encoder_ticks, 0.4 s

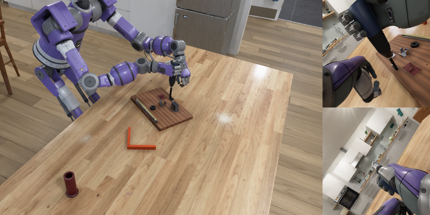R joints 68 11 -52 89 -42 -40 165, 669 69 989, 63 78 7, 78 -63 2, 0, tips 66 95 80, 21 44 81, 5 41 79, -11 39 77. L joints 77 12 -23 68 40 -75 -22, 660 96 833, 0 0 -100, -76 64 0, 2, tips 18 -35 107, 18 -59 108, 6 -43 74, -10 -40 66. Torso joints 382. Base. Camera 1054 -1205 1717, -28 74 -62, 91 41 8
2823,2179,1453,3060,1571,1596,3920,0,66,95,80,21,44,81,5,41,79,-11,39,77,2928,2181,1789,2824,2505,1190,1792,2,18,-35,107,18,-59,108,6,-43,74,-10,-40,66,382,0,0,2048

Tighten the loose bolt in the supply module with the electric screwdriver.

2818,2176,1456,3055,1558,1602,3932,0,64,95,80,22,44,76,5,42,75,-11,39,73,2929,2181,1789,2822,2505,1191,1792,2,18,-35,107,19,-59,108,6,-43,74,-10,-40,66,382,0,0,2048
